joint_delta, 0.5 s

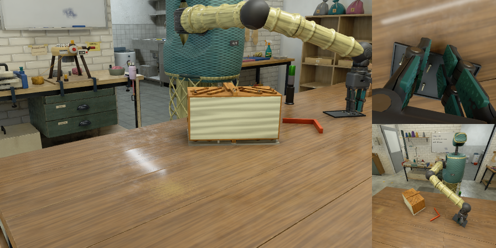R joints 93 7 68 74 98 71 91, 823 142 46, 1 -1 -100, -43 -90 0, 21. Torso joints 626. Base. Camera 1552 -1230 387, -79 54 -29, 56 83 -1

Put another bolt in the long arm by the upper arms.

R492500497499495490500500 B500500500
